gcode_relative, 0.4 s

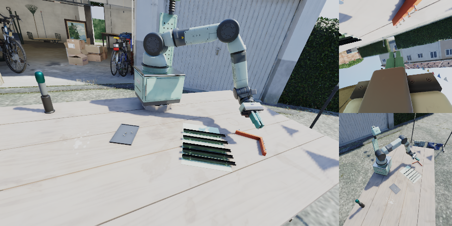R 517 300 114, 88 -30 -37, 35 94 8, 5. Camera 861 -373 451, -77 43 -47, 43 90 11

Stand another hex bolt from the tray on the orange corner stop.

G91 G1 X-14.8 Y61.5 Z-32.9 A-7.2 B-9.3 C18.4 S6.1
